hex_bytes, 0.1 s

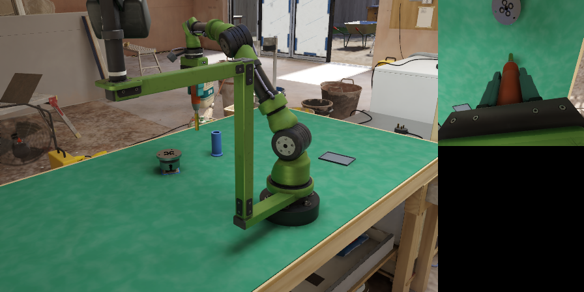R -93 330 1379, 0 100 0, -72 0 69, 33. Camera 596, -1 37 93, 100 3 0

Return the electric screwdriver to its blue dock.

7007E07EA80080584BFF1
